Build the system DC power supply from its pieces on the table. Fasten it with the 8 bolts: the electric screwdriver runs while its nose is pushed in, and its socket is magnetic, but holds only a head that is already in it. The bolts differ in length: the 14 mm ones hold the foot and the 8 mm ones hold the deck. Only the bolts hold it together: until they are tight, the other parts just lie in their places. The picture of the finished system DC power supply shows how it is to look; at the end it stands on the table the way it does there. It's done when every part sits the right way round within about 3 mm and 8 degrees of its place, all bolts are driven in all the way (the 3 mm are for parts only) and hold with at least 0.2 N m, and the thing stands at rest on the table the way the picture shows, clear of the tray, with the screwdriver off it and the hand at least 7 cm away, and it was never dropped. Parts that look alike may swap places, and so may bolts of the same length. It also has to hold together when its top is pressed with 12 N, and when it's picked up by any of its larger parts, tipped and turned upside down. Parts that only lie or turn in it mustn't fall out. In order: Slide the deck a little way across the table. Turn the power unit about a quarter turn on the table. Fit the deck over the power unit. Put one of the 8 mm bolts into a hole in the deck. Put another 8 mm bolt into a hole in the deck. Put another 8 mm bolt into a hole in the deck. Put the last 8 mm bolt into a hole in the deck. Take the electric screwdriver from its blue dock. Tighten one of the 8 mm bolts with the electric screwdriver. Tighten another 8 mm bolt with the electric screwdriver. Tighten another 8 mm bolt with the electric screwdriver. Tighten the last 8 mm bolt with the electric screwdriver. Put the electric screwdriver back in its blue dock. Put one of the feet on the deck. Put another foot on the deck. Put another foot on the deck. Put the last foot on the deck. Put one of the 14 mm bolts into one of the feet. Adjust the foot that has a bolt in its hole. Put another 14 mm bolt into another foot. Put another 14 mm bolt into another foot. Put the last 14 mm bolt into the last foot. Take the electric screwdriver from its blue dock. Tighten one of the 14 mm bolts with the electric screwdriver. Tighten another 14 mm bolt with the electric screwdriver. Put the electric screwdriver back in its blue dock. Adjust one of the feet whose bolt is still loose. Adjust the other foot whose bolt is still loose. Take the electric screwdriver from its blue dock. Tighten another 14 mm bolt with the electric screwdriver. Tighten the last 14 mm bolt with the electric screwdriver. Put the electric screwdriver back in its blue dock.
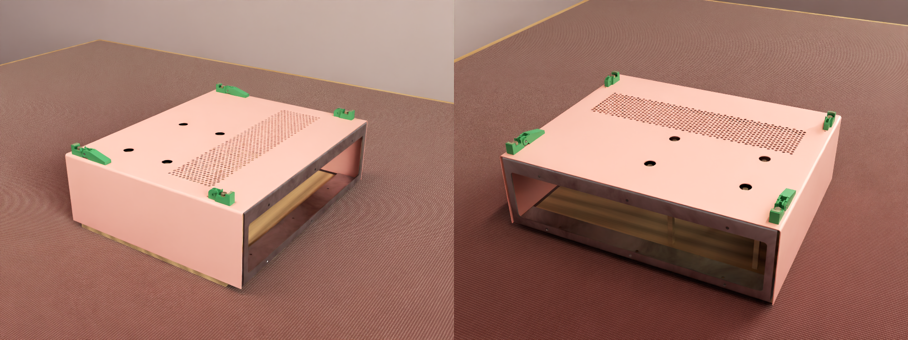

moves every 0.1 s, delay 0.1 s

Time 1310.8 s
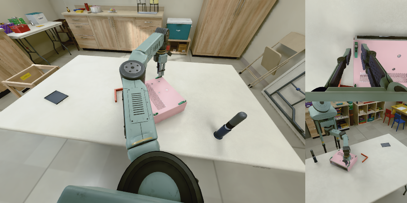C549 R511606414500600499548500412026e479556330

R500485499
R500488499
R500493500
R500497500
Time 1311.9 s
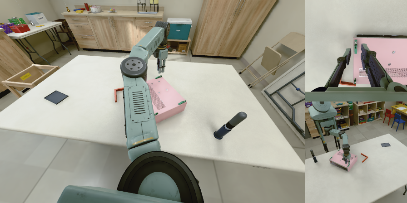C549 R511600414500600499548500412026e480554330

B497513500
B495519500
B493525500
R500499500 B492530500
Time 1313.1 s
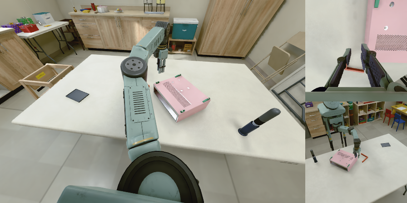C549 R511599414500600500548500412026e481554330

B492532500
B493528500
B494523500
B495517500
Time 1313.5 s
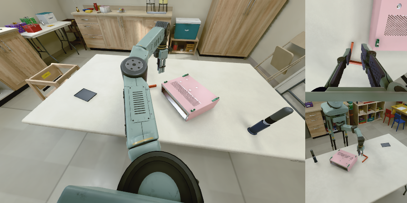C549 R511599414500600500548500412026e481554330

B496511500
B498505500
hold
hold
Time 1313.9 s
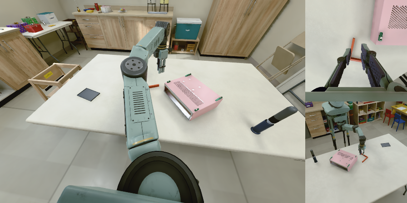C549 R511599414500600500548500412026e481554330

hold
hold
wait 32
R500499500
R502493498500499500500
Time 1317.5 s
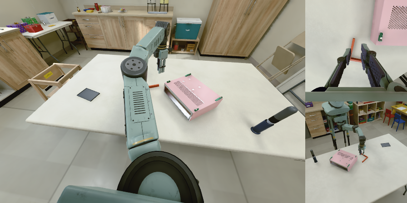C549 R511599414500600499548500412026e481554330

R506485496500498500505
R509476493500497500500
R513468490500496500503
R516463488500496500500
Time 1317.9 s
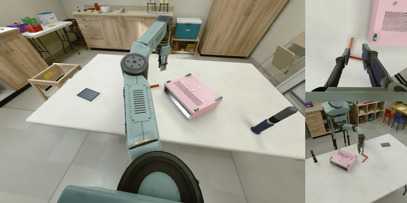C549 R515589411500600500552500414032e482549329

R521462485500495500500
R528467481500494500500
R534476477499494500504
R538485474499494500500
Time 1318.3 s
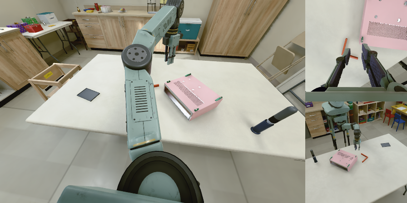C549 R527575403500600500559500419031e486541327

R540492472500494500506
R540497472500494500500
R540499472499495500500
R539500473499495500500
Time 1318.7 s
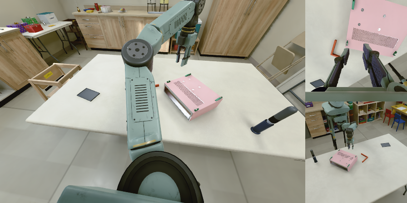C549 R544573390499600500566500425036e487538326

R539501473500495499503
R541500471500495499500
R540499471499494500500
R541500469499494500500
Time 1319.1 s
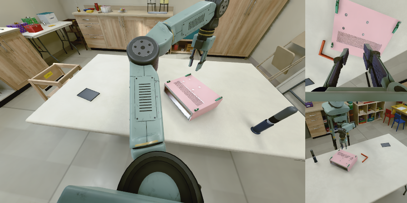C549 R562573378499600500572500430039e493536326

R539500470500495499504
R539500471500495499500
R540500471500495500500
R540501472500495500500
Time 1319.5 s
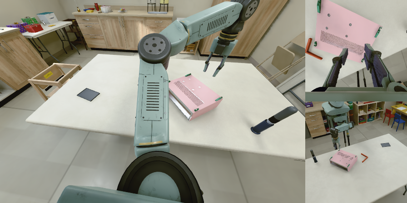C549 R580573364499600500577500436043e502535325

R539501473500495499503
R539500473499495499500
R541500472499494500500
R539501472500494500500
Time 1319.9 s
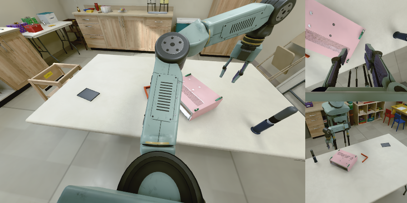C549 R598573352500600499582500443046e515534323

R538501472500495500504
R538500472500495499500
R539500473500495499500
R541500471500495500500
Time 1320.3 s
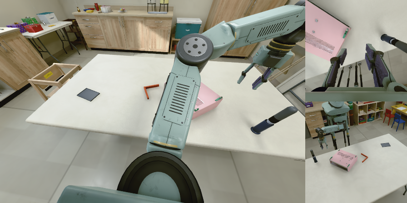C549 R615573340500600499587500450050e530534319

R541500471501495500503
R539499472501495500500
R539499472500495499500
R539500472500495499500
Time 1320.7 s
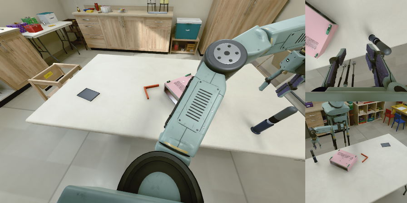C549 R633573327499600499590500457053e548535310

R539501472500495500503
R535504475500495500500
R528506479501496499500
R520507486501497499500
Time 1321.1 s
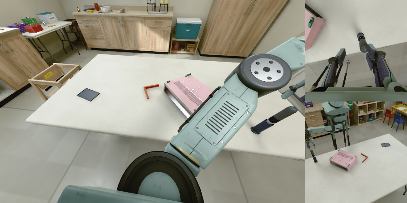C549 R648574316499600499593500464056e564539298

R512506492
R506504496
hold
hold
